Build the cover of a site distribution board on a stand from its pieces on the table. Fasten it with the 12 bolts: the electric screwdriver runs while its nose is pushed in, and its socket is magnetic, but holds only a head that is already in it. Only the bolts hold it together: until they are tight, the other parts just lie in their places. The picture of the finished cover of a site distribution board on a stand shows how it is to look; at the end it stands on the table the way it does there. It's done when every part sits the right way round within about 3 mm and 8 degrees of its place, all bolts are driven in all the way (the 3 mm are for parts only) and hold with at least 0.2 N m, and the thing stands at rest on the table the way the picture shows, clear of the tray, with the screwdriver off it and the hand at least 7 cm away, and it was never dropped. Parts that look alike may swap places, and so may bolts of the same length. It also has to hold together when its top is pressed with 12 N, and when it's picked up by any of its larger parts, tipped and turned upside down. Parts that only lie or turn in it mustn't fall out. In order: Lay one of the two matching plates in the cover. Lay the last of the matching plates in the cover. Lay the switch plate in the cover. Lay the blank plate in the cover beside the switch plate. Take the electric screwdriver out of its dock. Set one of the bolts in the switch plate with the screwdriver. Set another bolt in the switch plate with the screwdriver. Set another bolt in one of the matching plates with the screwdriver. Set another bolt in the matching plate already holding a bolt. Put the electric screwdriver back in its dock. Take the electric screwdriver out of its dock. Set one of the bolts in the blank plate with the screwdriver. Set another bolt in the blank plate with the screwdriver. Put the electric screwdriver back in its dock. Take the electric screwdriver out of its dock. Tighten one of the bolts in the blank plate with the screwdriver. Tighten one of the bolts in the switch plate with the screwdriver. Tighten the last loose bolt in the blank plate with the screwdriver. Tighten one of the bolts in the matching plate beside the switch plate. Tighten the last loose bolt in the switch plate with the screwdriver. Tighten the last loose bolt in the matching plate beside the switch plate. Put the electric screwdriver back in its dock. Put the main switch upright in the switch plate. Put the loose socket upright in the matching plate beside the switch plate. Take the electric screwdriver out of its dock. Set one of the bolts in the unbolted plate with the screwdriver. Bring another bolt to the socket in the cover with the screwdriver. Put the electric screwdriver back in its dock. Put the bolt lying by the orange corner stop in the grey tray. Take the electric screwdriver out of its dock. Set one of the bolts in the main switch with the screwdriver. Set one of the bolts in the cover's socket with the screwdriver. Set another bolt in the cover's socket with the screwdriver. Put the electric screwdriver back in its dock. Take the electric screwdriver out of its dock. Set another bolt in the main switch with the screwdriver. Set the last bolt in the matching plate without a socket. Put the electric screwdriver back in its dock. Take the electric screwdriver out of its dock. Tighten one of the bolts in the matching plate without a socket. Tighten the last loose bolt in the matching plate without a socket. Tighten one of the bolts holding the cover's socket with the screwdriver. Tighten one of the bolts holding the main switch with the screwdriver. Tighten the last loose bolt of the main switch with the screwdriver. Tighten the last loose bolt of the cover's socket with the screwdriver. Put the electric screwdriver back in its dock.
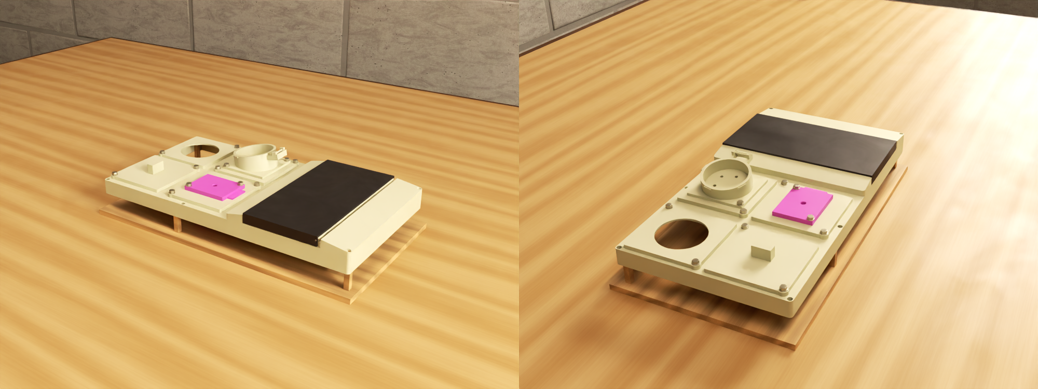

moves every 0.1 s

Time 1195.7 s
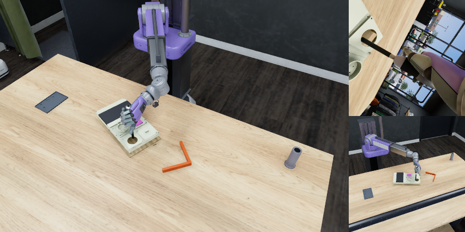C545 R441711455404529494509507401000t565595579i521543586m505535582r489534578l472540574e483691511

hold
hold
hold
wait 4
R500498501
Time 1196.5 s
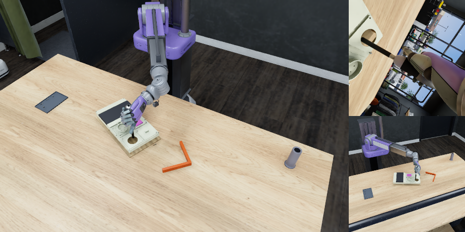C545 R441711456404529494508507401000t565595579i521543586m505535582r489534578l472540574e483691512

R500497499
R500495497
R500489496
R503484497
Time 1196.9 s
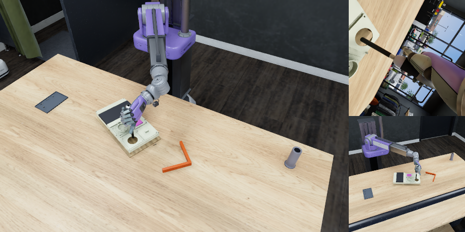C545 R441709454404529494508507401000t565595579i521543586m505535582r489534578l472540574e483689510

R510483498
R519485497
R527490496
R532493495
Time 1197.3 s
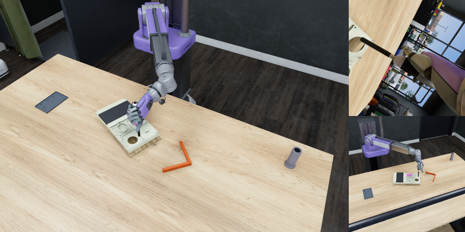C545 R450704452404529494509507401000t565595579i521543586m505535582r489534578l472540574e489685508

R534494495
R532494495
R525496497
R517497499
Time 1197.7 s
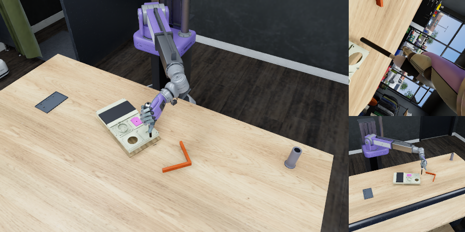C545 R462703450404529494508507401000t565595579i521543586m505535582r489534578l472540574e501684505

hold
R502498501
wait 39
R501499502
R504501503
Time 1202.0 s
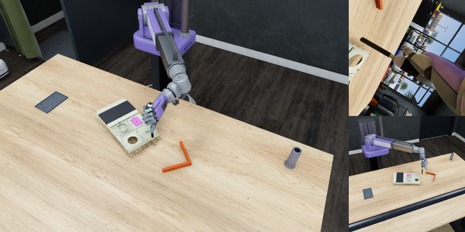C545 R464703450404529494508507401000t565595579i521543586m505535582r489534578l472540574e503684505

R508504504
R511509506
R512514507
R509517506
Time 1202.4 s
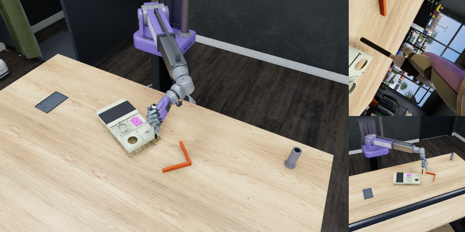C545 R468707451404529494509507401000t565595579i521543586m505535582r489534578l472540574e506688507

R506517503
R503517502
R501515501
R500509501
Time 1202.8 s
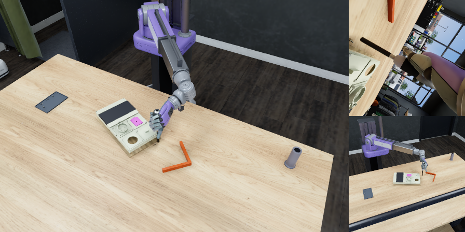C545 R470715452404529494508507401000t565595579i521543586m505535582r489534578l472540574e508694507

R500505501
hold
hold
R499498502
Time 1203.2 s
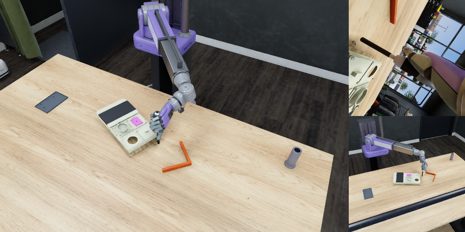C545 R470717452404529494508507401000t565595579i521543586m505535582r489534578l472540574e508696507

hold
hold
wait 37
R498499502
R496500503
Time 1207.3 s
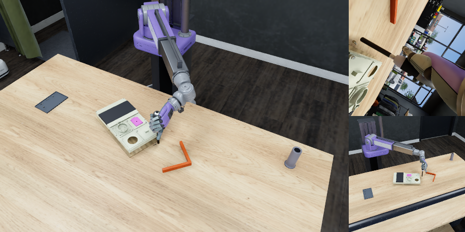C545 R470717452404529494508507401000t565595579i521543586m505535582r489534578l472540574e508696507

R494502503
R493504504
R494505504
R495503504
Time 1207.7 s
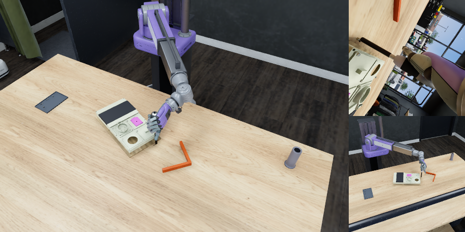C545 R467719453404529494508507401000t565595579i521543586m505535582r489534578l472540574e505698509

R497502502
R498501501
R499501501
hold
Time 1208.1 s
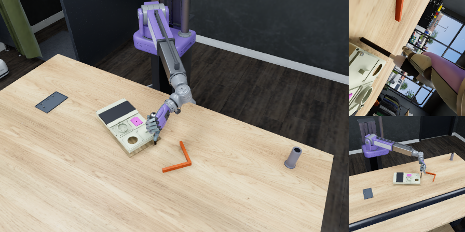C545 R466721454404529494508507401000t565595579i521543586m505535582r489534578l472540574e505699509

R500499501
R500499501
hold
hold
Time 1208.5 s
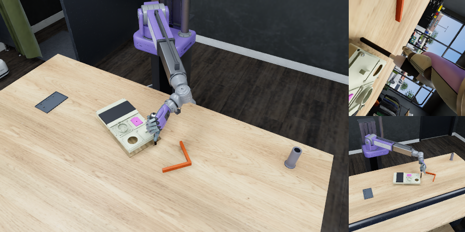C545 R466721454404529494508507401000t565595579i521543586m505535582r489534578l472540574e505699509

hold
hold
hold
R499499501
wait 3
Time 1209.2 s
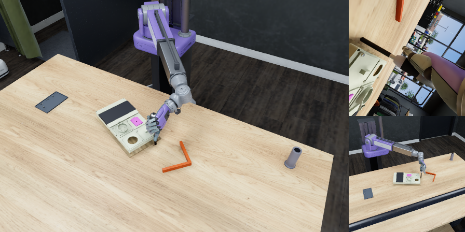C545 R466721454405529494508507401000t565595579i521543586m505535582r489534578l472540574e505699509

hold
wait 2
R500499501
R501499497
R503499493500499500500
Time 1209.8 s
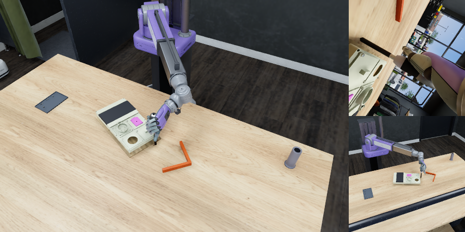C545 R466721453405529494508507401000t565595579i521543586m505535582r489534578l472540574e505699508

R505499490500494500500
R506499489499489500500
R506499489499486500500
R506499489499485500500
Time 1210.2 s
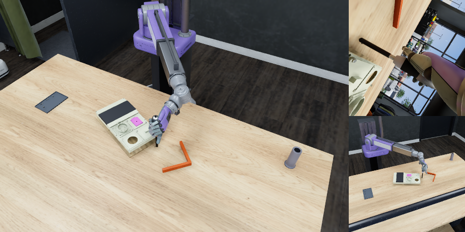C545 R469721448406529481522508403000t566595579i521543586m505535582r489534578l472540574e503699509

R506498489499484499500
R506498488499484499500
R507499488499484500500
R507499489499483500500
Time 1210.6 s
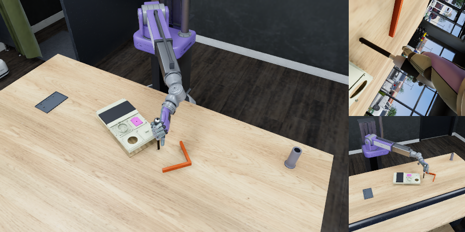C545 R472721441413529460544508410000t565595579i521543586m505535582r489534578l472540574e498699511

R507499490499483499500
R507499490499485499500
R504499494499491499500
hold
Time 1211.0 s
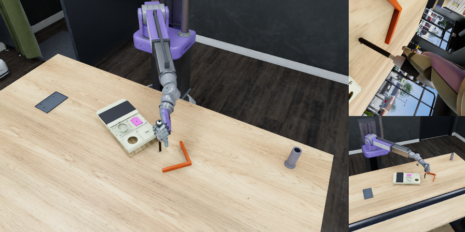C545 R476721437423529443561507421000t566595579i521543586m505535582r489534578l472540574e492699511

R499498501
R499496500
R499494500
R500493501
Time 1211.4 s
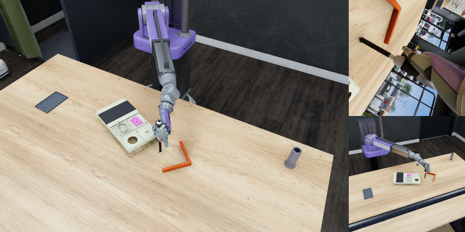C545 R475720436423529443561507421000t565595579i521543586m505535582r489534578l472540574e492699511

R500491502
R501490501
R503490502
R505491503
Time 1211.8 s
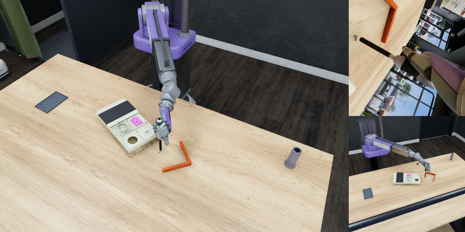C545 R476717436423529443561506421000t565595579i521543586m505535582r489534578l472540574e493696511

hold
hold
hold
R500498501
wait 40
R500497501
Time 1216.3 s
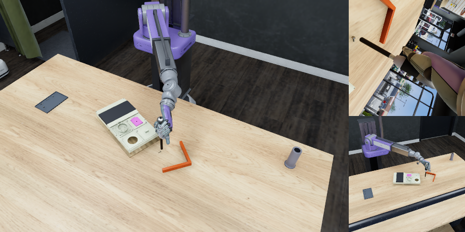C545 R477716437423529443561506421000t565595579i521543586m505535582r489534578l472540574e493695512

R500495501
R500490501
R500485502
R500477501
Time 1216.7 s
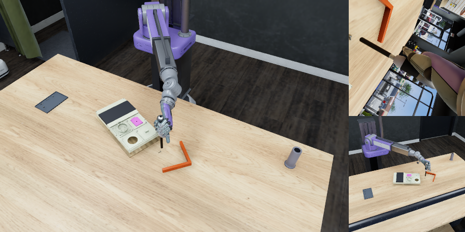C545 R477713437423529443561507421000t565595579i521543586m505535582r489534578l472540574e494693512

R499469500
R499465501
R499463501
R499467502
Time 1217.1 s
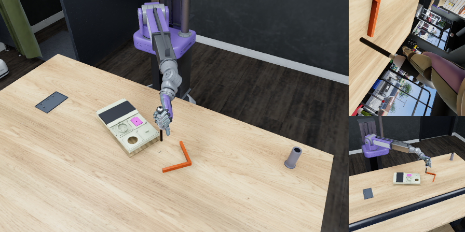C545 R477700436423529443561507421000t565595579i521543586m505535582r489534578l472540574e493681511

R499471502
R499478502
R499485501
R499491501
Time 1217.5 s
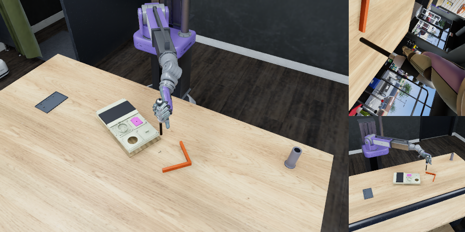C545 R477691437423529443561507421000t565595579i521543586m505535582r489534578l472540574e493674512

hold
hold
hold
hold
B500502500
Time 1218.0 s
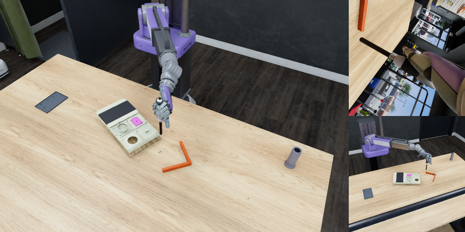C545 R477690437423529443561507421000t565595579i521543586m505535582r489534578l472540574e493673512

B499508500
B498517500
B496527500
B495535500
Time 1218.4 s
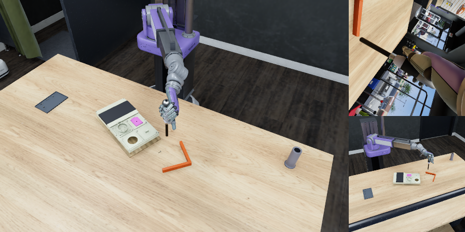C545 R485690433423529443561506421000t565595579i521543586m505535582r489534578l472540574e500673509

B495543499
B494550499
B493557500
B492561500
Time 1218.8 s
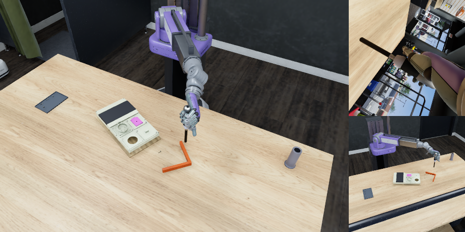C545 R506690425423529443561507421000t565595579i521543586m505535582r489534578l472540574e519673501

B492564500
B491565500
B491564499
B492563499
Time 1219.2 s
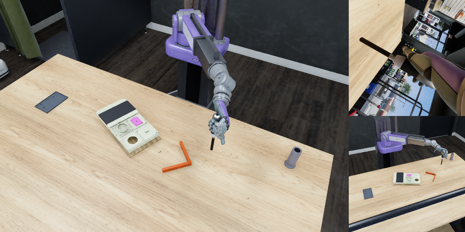C545 R532690414423529443561507421000t565595579i521543586m505535582r489534578l472540574e545673491

B493560500
B493556500
B493550500
B494543500
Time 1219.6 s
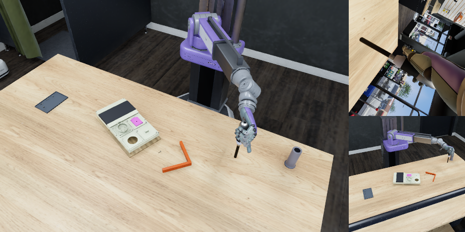C545 R554690406423529443561507421000t565595579i521543586m505535582r489534578l472540574e568673482

B496535499
B497525499
B498516500
hold
